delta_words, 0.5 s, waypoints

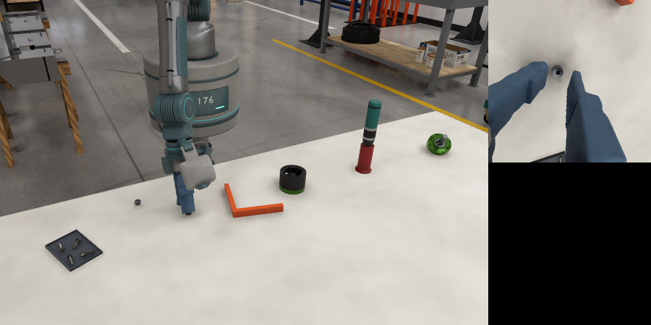R -136 604 819, 9 97 -21, 36 -23 -90, 30. Base. Camera 635, 0 50 87, 100 -1 0

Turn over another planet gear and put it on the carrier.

R right 12 down 9 away 10 close 10
